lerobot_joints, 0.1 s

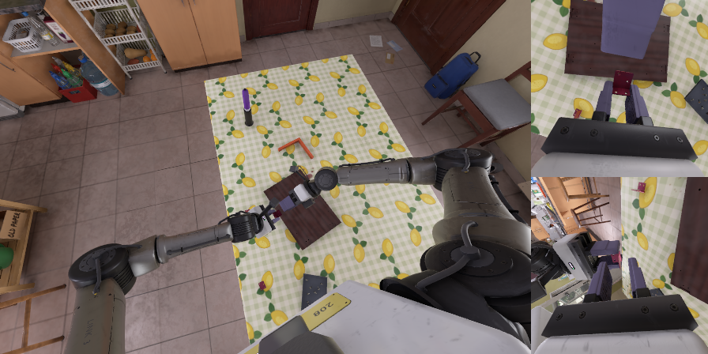R joints 27 62 -74 115 104 -30 16, 309 -170 186, 0 82 -57, 0 -57 -82, 29. L joints 56 17 -111 106 36 -34 20, 300 -105 154, 0 -65 -76, -100 0 1, 23. Torso joints 511. Base. Camera 209 -27 874, 32 -17 -93, -48 -88 0
{"right_j1.pos": 26.8, "right_j2.pos": 61.7, "right_j3.pos": -73.8, "right_j4.pos": 115.4, "right_j5.pos": 103.8, "right_j6.pos": -30.0, "right_j7.pos": 16.0, "right_grip.pos": 30, "left_j1.pos": 56.2, "left_j2.pos": 16.5, "left_j3.pos": -110.6, "left_j4.pos": 105.9, "left_j5.pos": 35.9, "left_j6.pos": -34.5, "left_j7.pos": 19.6, "left_grip.pos": 25, "t1.pos": 510.8, "forward.pos": 0.0, "left.pos": 0.0, "turn_left.pos": 0.0}

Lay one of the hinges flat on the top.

{"right_j1.pos": 26.8, "right_j2.pos": 61.7, "right_j3.pos": -73.8, "right_j4.pos": 115.4, "right_j5.pos": 103.8, "right_j6.pos": -30.0, "right_j7.pos": 16.0, "right_grip.pos": 28, "left_j1.pos": 56.2, "left_j2.pos": 16.6, "left_j3.pos": -110.6, "left_j4.pos": 105.9, "left_j5.pos": 35.9, "left_j6.pos": -34.5, "left_j7.pos": 19.6, "left_grip.pos": 0, "t1.pos": 510.8, "forward.pos": -0.2, "left.pos": 0.1, "turn_left.pos": 0.0}
